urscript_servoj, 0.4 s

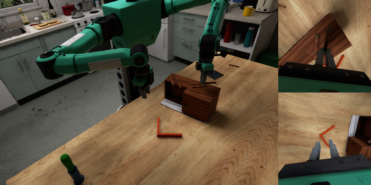R joints 85 67 -83 116 -86 90 -151, 501 -328 1027, -3 10 -99, -34 93 10, 26. L joints 109 11 -122 89 110 -58 118, 604 -12 976, 4 -7 -100, 75 -65 8, 8. Torso joints 669. Base. Camera 1002 -740 1544, -63 47 -61, 65 75 -10
servoj([1.4834, 1.1703, -1.4435, 2.0227, -1.4968, 1.5737, -2.6402]) # right
rq_move(195) # right
servoj([1.8972, 0.1868, -2.1332, 1.5533, 1.9249, -1.0198, 2.0532]) # left
rq_move(236) # left
set_torso([0.669])
set_base([0.000, 0.000, 0.0000])

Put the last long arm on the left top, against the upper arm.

servoj([1.4792, 1.2342, -1.4524, 2.0529, -1.5824, 1.6095, -2.6797]) # right
servoj([1.8422, 0.1272, -2.1542, 1.4588, 1.9460, -1.0773, 2.0819]) # left
rq_move(254) # left
set_torso([0.668])
set_base([0.000, 0.000, -0.0001])
